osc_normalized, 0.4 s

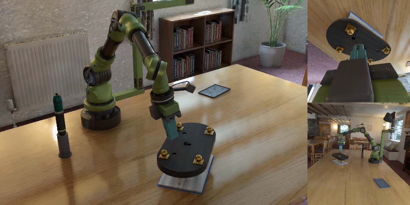R 498 -6 164, 5 22 -98, -99 16 -1, 6. Camera 1268 -612 718, -74 52 -42, 58 81 -2

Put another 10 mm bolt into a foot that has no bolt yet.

[0.091, -0.077, -0.118, -0.405, 0.059, 0.000, 1.00]
